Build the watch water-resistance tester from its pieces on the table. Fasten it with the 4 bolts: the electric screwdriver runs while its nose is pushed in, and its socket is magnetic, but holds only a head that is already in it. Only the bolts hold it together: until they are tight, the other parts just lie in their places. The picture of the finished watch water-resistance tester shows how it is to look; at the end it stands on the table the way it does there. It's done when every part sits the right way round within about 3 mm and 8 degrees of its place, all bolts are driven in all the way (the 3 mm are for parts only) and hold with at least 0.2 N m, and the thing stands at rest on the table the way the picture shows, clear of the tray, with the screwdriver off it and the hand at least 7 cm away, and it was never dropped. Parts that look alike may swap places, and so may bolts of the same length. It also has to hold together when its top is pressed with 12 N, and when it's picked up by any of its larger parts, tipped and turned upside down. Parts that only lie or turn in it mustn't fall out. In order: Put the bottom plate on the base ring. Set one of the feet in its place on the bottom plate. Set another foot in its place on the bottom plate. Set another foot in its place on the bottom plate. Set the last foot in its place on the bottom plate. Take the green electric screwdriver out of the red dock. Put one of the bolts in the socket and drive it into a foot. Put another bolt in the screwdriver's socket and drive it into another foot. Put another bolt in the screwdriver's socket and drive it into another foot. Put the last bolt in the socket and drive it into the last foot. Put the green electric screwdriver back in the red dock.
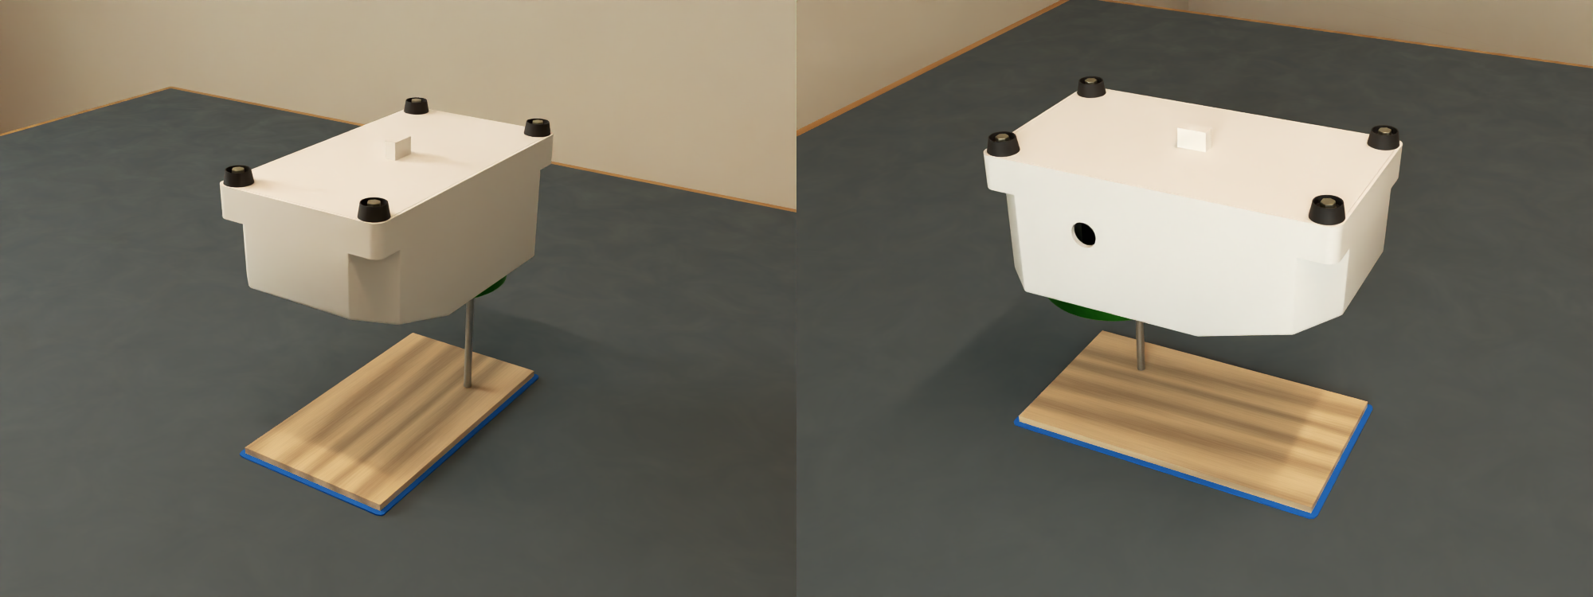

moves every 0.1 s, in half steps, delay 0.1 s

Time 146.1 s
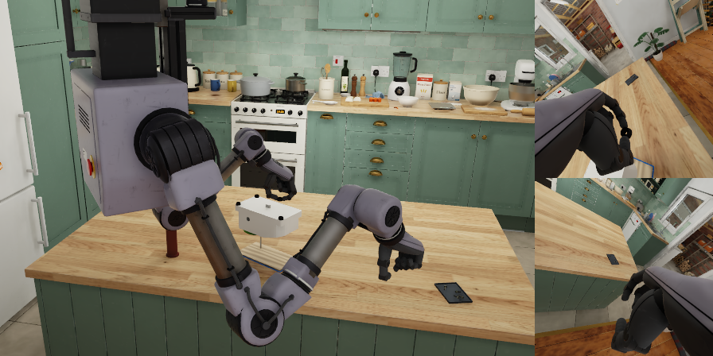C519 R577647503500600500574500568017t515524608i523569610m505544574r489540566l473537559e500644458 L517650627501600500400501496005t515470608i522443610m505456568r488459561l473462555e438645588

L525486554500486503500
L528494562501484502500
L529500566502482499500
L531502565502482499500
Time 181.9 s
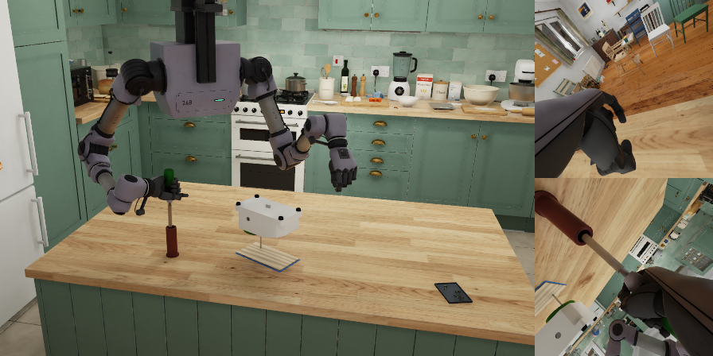C519 R436662668598515514483525595000t533578594i526610622m505536568r490531566l475528568e346634699 L564648641500600500479500598016t515475609i523432610m505457574r489460566l473463559e526644723

R559466426497502500500
R566472422
R568472421498504501500
R568472421
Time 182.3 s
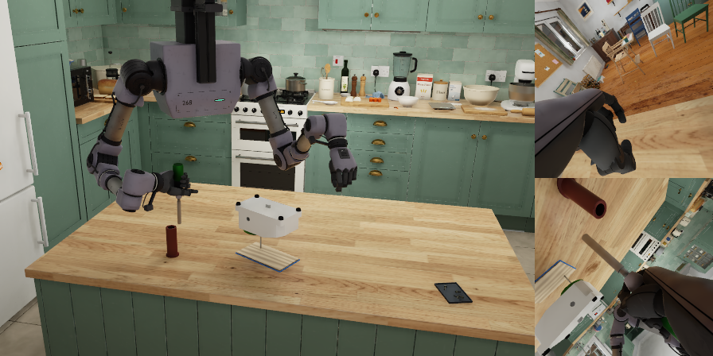C519 R448654653598514512484527595000t533578594i526610622m505536568r490531566l475527568e360643687 L564648641500600500479500598016t515475609i523432610m505457574r489460566l473463559e526644723

R566472420498504501500
R568470418497504500500
R568468418
R568470418497504502500
